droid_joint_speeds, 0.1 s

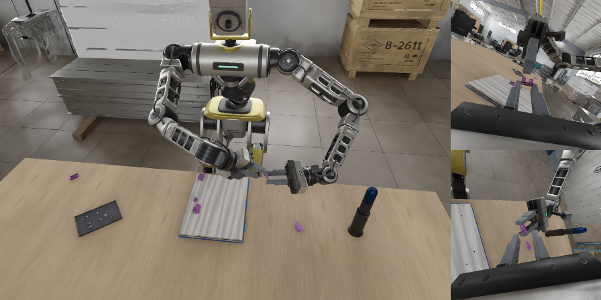R joints 65 0 -62 59 -78 78 -139, 449 150 930, -35 70 -62, 4 67 74, 26. L joints 29 62 -62 88 2 57 -113, 426 185 889, 28 -95 10, -93 -25 27, 21. Torso joints 390. Base. Camera 1140 176 1590, -76 -15 -63, -17 99 -3

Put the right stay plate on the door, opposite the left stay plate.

[-0.09, -0.10, -0.07, -0.01, -0.07, -0.13, 0.01, 0.89, 0.00, 0.00, 0.00, 0.00, 0.00, 0.01, 0.00, 1.00, 0.000, 0.000, 0.000, 0.00]
